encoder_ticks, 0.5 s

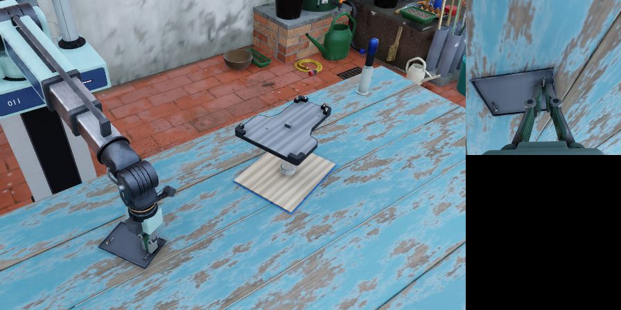R joints -9 77 97 97 -1 -76 -106, 682 92 18, 1 -2 -100, 91 42 0, 6. Torso joints 665. Base. Camera 1346 -88 878, -64 42 -65, 55 84 0
1950,2922,97,97,2035,1180,844,6,665,0,0,2048

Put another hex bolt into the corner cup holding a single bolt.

1960,2938,96,96,2035,1164,834,0,665,0,0,2048
